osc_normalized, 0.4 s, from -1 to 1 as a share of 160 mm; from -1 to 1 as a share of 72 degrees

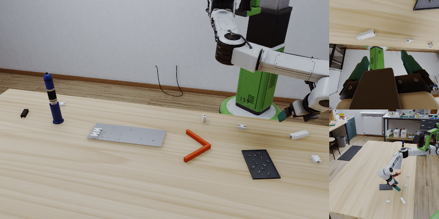R 448 479 135, -38 -51 -77, 84 -53 -6, 94. Base. Camera 1394 840 721, -55 -64 -53, -76 65 0

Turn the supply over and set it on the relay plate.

[-0.388, 0.067, -0.339, -0.065, -0.001, 0.118, -1.00, 0.000, 0.000, 0.000]
